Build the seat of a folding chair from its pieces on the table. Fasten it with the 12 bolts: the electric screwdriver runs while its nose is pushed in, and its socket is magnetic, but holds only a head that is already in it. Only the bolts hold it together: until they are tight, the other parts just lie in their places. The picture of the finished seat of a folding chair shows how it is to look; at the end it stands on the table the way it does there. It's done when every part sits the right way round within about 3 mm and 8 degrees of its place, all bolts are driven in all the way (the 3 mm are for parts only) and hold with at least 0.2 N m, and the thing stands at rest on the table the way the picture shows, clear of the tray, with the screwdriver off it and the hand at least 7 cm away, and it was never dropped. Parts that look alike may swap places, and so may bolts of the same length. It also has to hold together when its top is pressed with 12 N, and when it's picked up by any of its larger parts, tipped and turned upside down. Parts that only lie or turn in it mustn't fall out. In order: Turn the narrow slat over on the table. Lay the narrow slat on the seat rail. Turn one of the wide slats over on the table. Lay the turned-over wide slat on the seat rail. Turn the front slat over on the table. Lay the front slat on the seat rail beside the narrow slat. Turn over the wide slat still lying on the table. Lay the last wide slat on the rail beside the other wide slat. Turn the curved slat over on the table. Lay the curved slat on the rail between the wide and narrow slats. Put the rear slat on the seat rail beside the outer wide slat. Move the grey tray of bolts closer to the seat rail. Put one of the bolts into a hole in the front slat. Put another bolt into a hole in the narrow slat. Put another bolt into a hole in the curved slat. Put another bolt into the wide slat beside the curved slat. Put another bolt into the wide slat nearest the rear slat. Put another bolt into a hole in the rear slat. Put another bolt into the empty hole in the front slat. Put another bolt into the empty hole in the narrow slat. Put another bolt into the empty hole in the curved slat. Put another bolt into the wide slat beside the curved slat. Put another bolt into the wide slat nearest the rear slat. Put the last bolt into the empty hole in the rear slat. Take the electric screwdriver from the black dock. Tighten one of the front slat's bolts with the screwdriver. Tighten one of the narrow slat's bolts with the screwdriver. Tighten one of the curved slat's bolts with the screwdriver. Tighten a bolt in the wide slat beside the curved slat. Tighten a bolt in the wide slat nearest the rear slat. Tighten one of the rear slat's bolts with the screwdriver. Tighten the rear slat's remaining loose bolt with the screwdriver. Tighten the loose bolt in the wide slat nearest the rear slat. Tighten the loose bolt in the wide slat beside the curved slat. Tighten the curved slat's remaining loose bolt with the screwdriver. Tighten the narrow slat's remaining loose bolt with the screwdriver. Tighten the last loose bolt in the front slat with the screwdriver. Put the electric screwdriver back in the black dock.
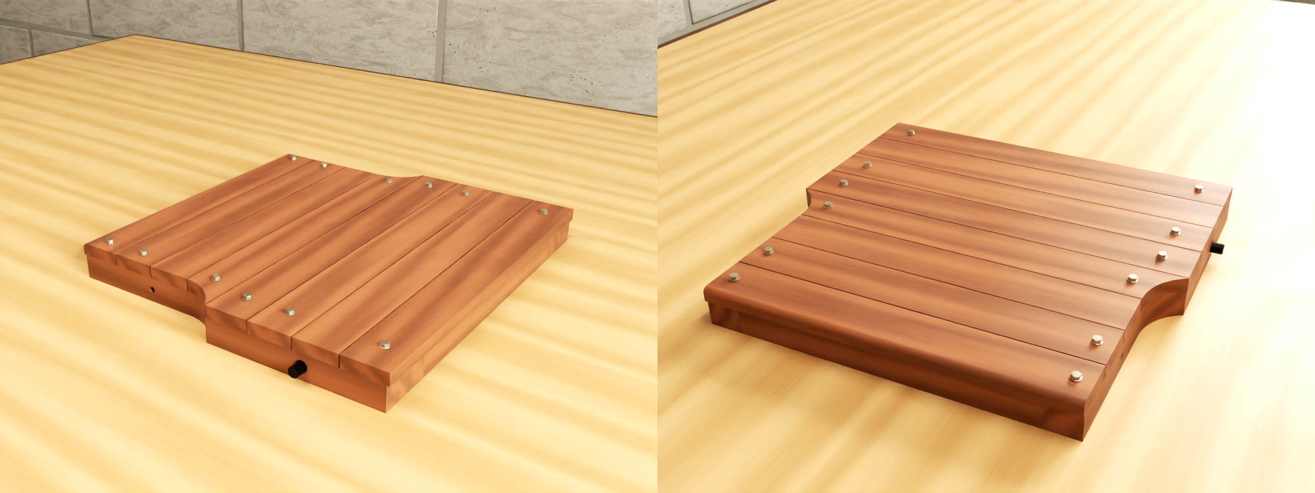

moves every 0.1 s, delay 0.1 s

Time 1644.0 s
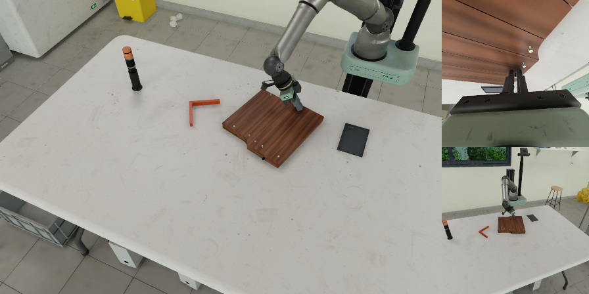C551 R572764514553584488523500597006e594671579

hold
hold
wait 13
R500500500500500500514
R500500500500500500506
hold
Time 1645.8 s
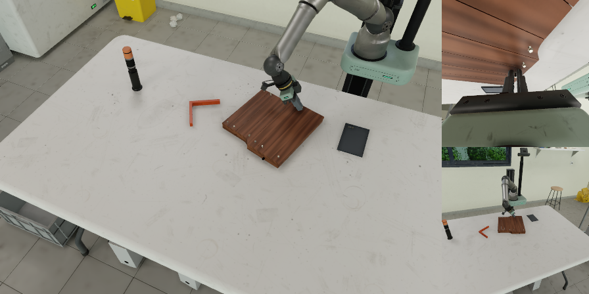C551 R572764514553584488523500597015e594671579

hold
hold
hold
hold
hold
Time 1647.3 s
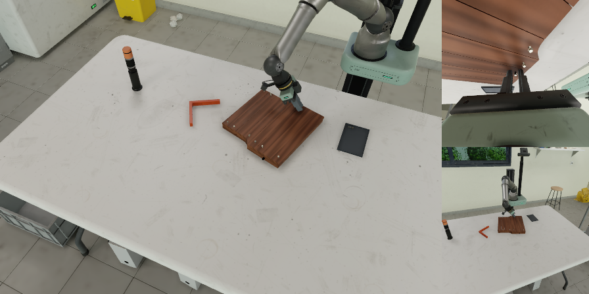C551 R572764514553584488523500597012e594671579

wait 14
R500498500
R500493500
R503489498500500502500
R508489496501502506500
R514489493503503510500
R518489491504504514500
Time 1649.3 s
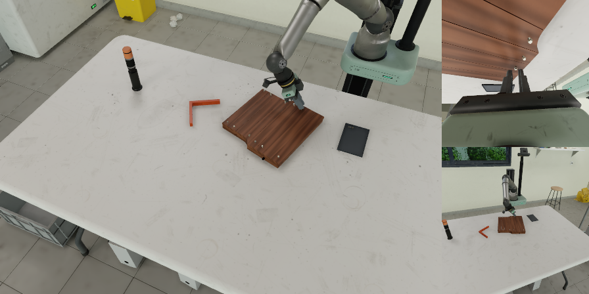C551 R574760513549586487524500597012e598666580

R521490488505505516500
R521492488505506516500
R521494488505506516500
R522495489506505516500
R522496488507505516500
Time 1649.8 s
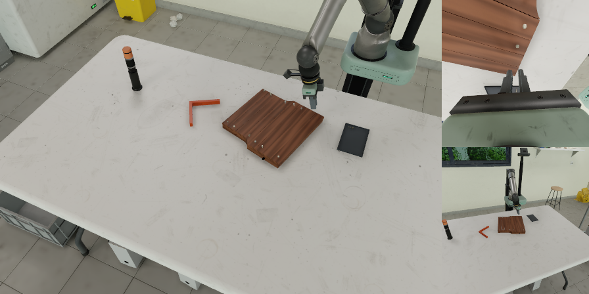C551 R585755507522597492533501594012e616652576

R521498488507505516500
R521499489507505516500
R522499489507505516500
R522501489508505516500
R522503491508506516500
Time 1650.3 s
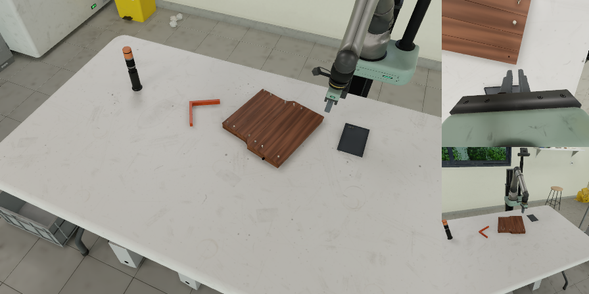C551 R597754501491600504542500591012e634647568

R523505492508506515500
R523504491508505515500
R523505490509505515500
R523506490510506515500
R523507490510506514500
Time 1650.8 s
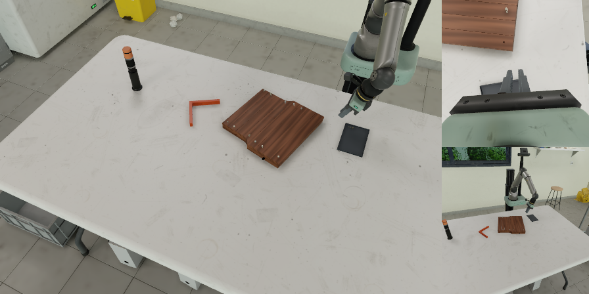C551 R610757496464591521551500586012e648650555

R523509490510505514500
R523511491510505514500
R523513490510505514500
R520512491509504512500
R516509494507503509500
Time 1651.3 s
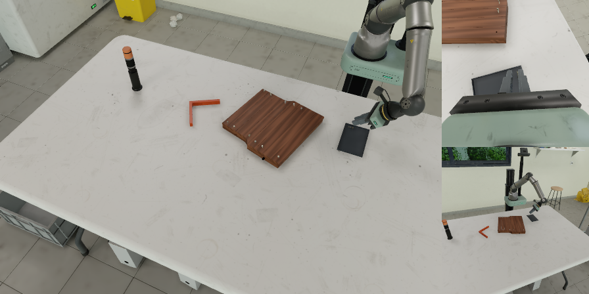C551 R622762491445573541560500580012e661664538

R510505497504502505500
R504503498501501502500
R500501500
hold
hold
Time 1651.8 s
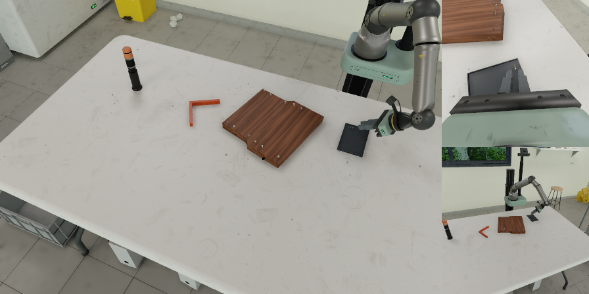C551 R627765489440565547562501578012e665671532

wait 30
R499501501
R495505503
R491508506
R490509508
R490508508
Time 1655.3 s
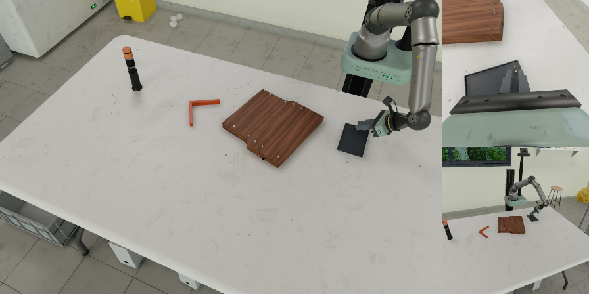C551 R624767491440565547562501578012e664671532

R491506507
R493504505
R496502502
R498501499
R499500497
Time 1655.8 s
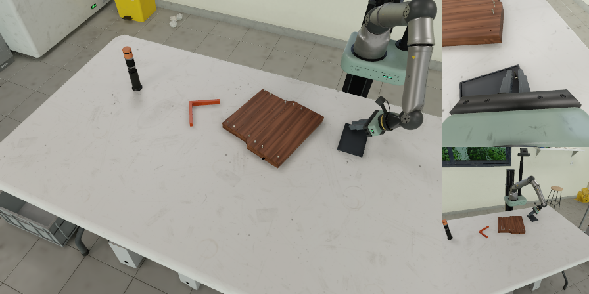C551 R620770493440565547562501578012e662671532

R499500498
R499500499
hold
R500501500
R500503500
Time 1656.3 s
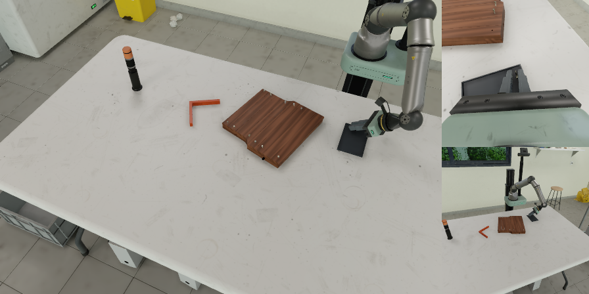C551 R620770493440565547562501578012e662671532

R500503500
R500503500
hold
hold
R500501500501500500488
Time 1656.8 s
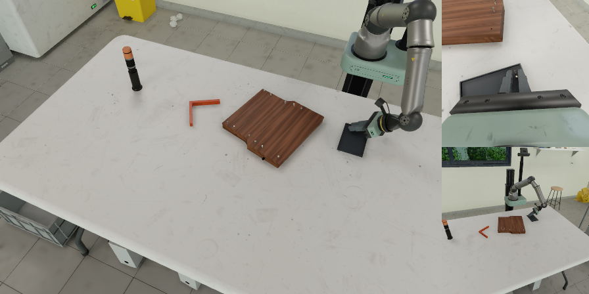C551 R620771493440565547562501578012e662672532

hold
hold
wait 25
R500498500
R500493500
R497489501497500497500
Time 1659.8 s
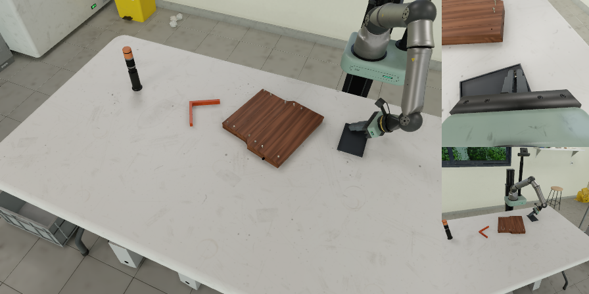C551 R620770493440564548562500578006e662672531

R493489502494500493500
R489490504491500489500
R486492505489500487500
R484493505488500485500
R484494504488500485500
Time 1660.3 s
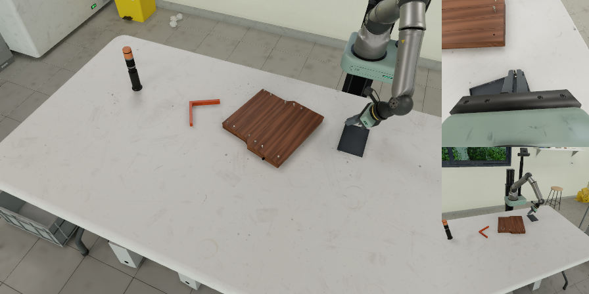C551 R615765494453580537562500578006e655662540

R484494505488500485500
R484494505488500485500
R484495505487500485500
R484496504487500485500
R484496504488500485500
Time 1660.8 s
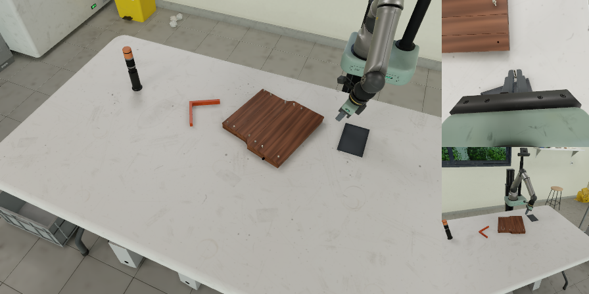C551 R606762497478596516562501578006e642652555

R485496504488500485500
R485496504488500485500
R485496505488500485500
R485497505488501485500
R485497504488501485500
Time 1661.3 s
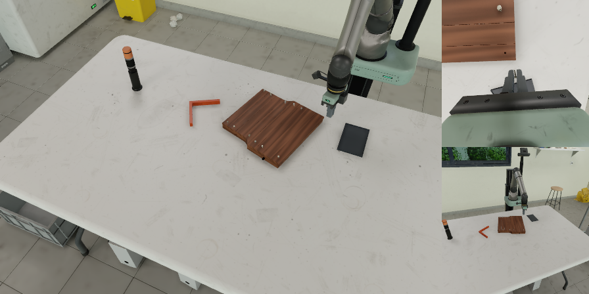C551 R598759499507600494563500578006e628649568

R485498504487500485500
R484497504487500485500
R484498505488500485500
R485501504488500485500
R489505503491500489500
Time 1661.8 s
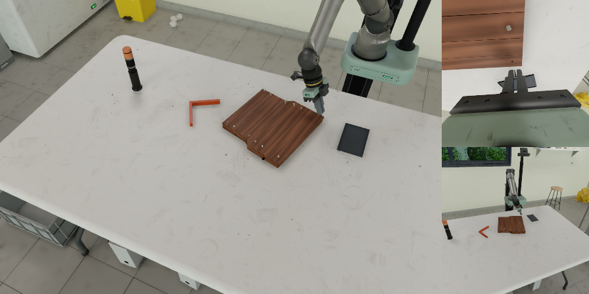C551 R589758501534590472563500578006e611654580

R495511502495500493500e484512504
R499510501
R499505501499500500500
hold
R500500500500500500500
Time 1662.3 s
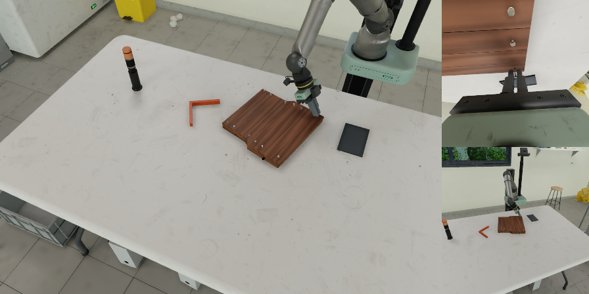C551 R587761502542584466563500578006e603659583

hold
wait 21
R500501500502500499500
R499502500505500496500
R499503500505500496500
R499503501
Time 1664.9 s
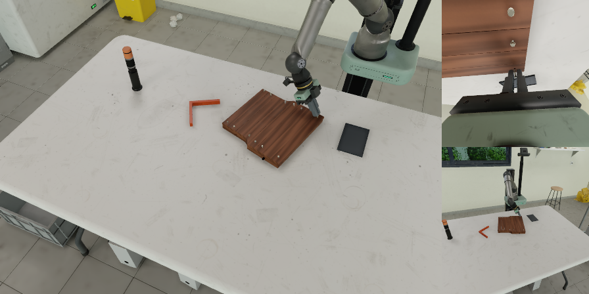C551 R587761502544584469563496578006e603660581

hold
R500501500
R501501499
hold
R500501500
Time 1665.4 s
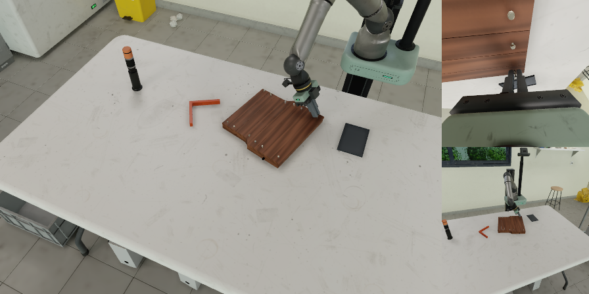C551 R587762502545584470563493577006e602661580

R500502500
R499502500
R499502501
hold
hold
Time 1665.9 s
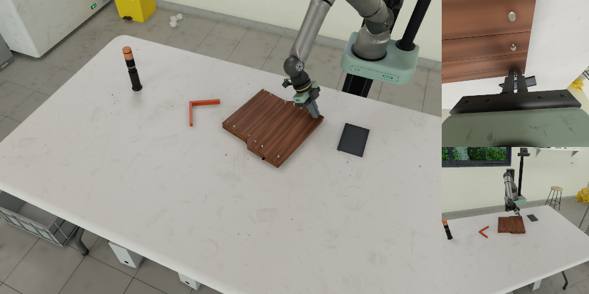C551 R586763502545584470563493577006e602662580

hold
hold
hold
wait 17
R500500500500500500514
R500500500500500500506
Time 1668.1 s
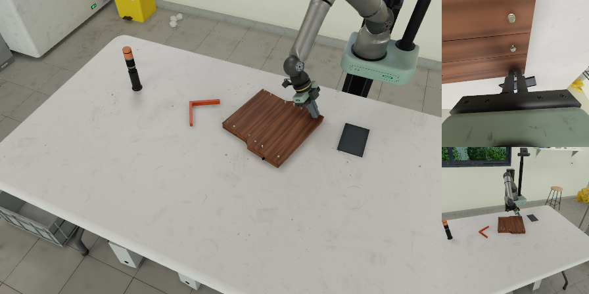C551 R586763502545584470563493577006e602662580

hold
hold
hold
hold
hold
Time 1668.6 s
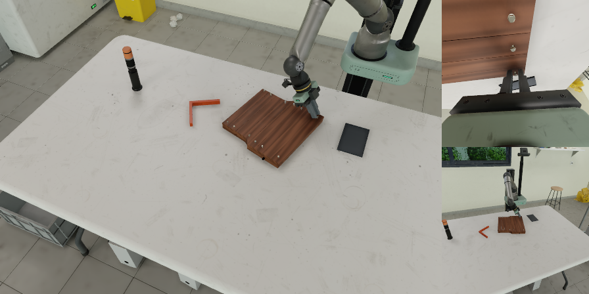C551 R586763502545584470563493577012e602662580

hold
hold
hold
hold
hold
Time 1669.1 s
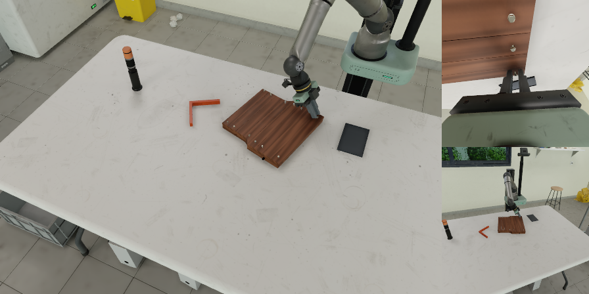C551 R586763502545584470563493577012e602662580

hold
hold
hold
hold
hold
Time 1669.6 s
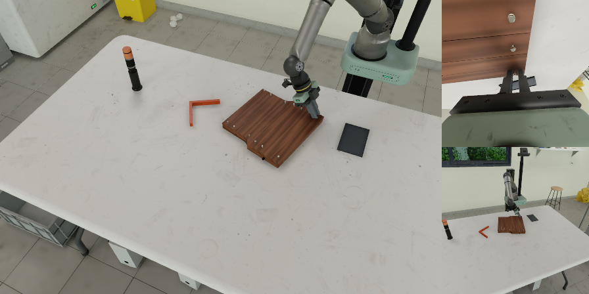C551 R586763502545584470563493577012e602662580

hold
hold
hold
hold
hold
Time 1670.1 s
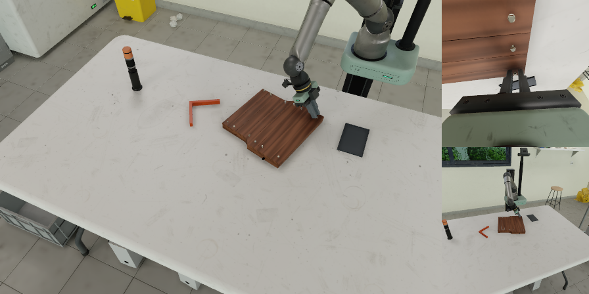C551 R586763502545584470563493577012e602662580

hold
hold
hold
hold
hold
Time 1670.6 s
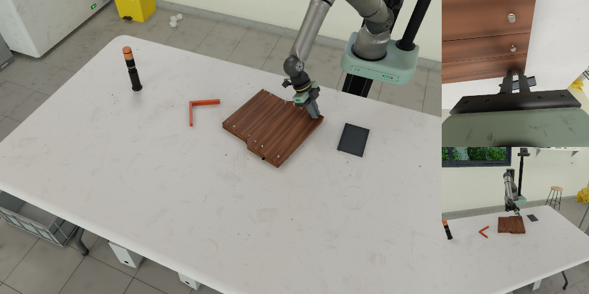C551 R586763502545584470563493577012e602662580

hold
hold
hold
hold
hold
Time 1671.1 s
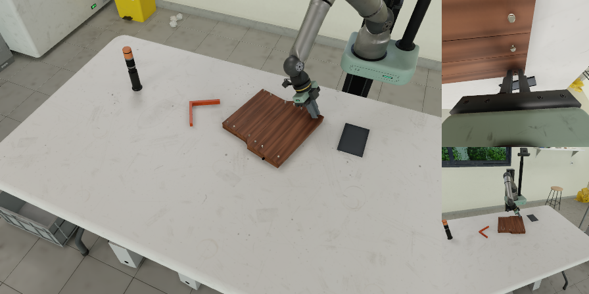C551 R586763502545584470563493577012e602662580

hold
hold
hold
hold
hold
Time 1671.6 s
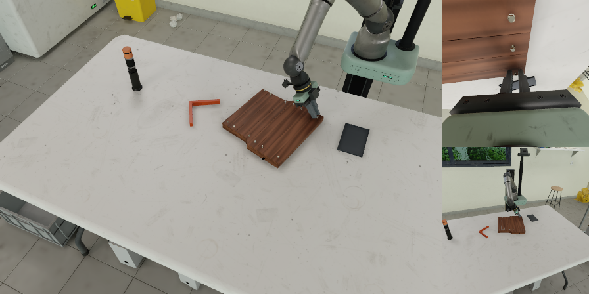C551 R586763502545584470563493577012e602662580

hold
hold
hold
hold
hold
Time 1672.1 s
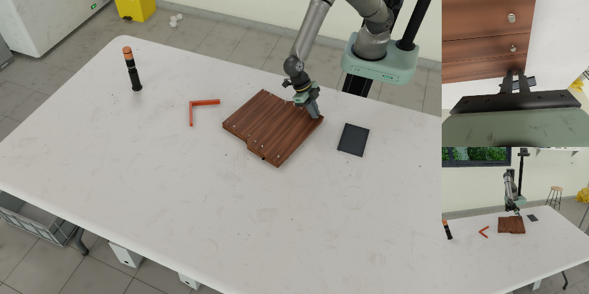C551 R586763502545584470563493577012e602662580

hold
hold
hold
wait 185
R500498500
R500494500
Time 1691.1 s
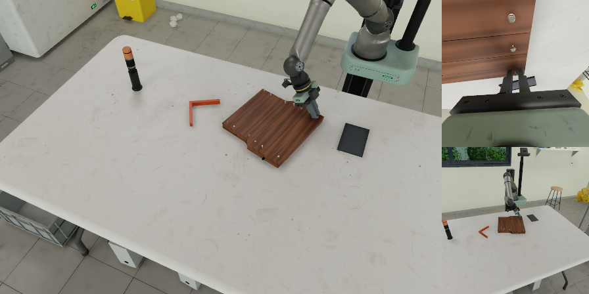C551 R586763502545584470563493577012e602662580

R496491500500501500500
R488491502499505501500
R480492504497510501520
R472493506496514501500
R467494506496516501531
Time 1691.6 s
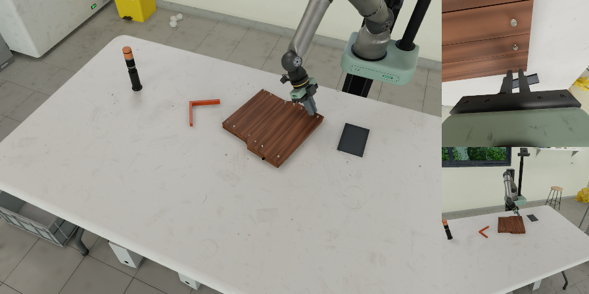C551 R582759503542584465569496572020e602660583

R465494506497517501500
R465494507497518501521
R465495507498518500500
R464495508498517499500
R464494508498517500500
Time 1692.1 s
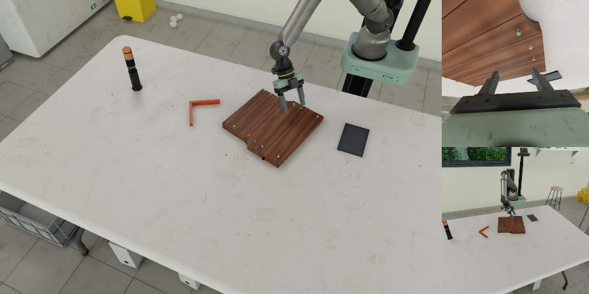C551 R562756506527582449589500546072e601659590

R464493509498518500500
R465493507498517500500
R468496507499515500500
R476496505499512500500
R486497503499507500500
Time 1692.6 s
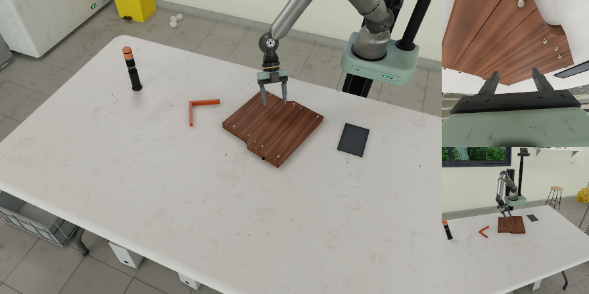C551 R543753510510580441599500516072e599660593

R493499501499503500500
R498500500500501500500
R500500500
hold
hold
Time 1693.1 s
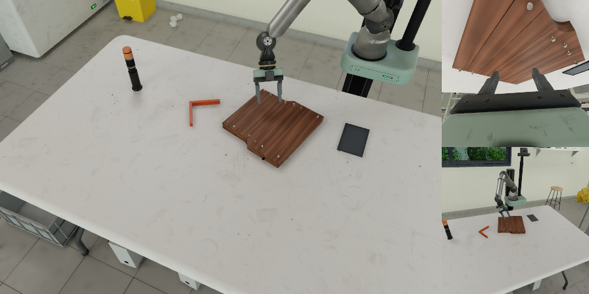C551 R539752511506580440600500510072e598660593

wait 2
B500499500
B500493500
B500483500
B500473500
B500464500
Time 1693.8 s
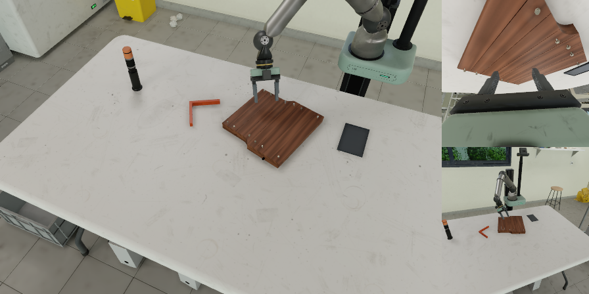C551 R535752513506580440600500510072e596660594

B500456500
B500448500
B500443500
B500438500
B500435500
